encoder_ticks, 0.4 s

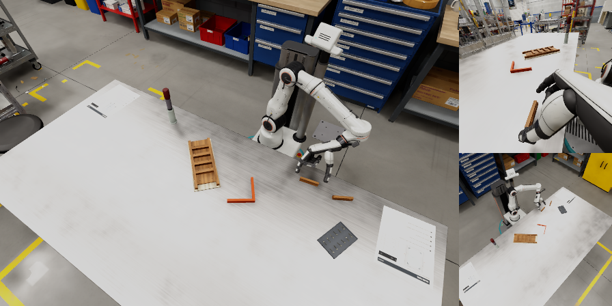R joints -77 2 109 -85 121 137, 357 331 818, 62 9 -78, 14 -99 0, 80, tips 22 -3 177, 21 135 178, 9 62 105, -14 57 94, -30 55 85. Torso joints 179. Base. Camera 1155 350 1847, -53 -32 -78, -52 86 0
1173,2074,3287,1081,3421,3605,80,22,-3,177,21,135,178,9,62,105,-14,57,94,-30,55,85,179,0,0,2048

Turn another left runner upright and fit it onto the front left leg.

1174,2079,3296,1092,3404,3624,79,22,-2,177,21,135,178,9,62,105,-14,57,93,-30,56,84,179,0,0,2048
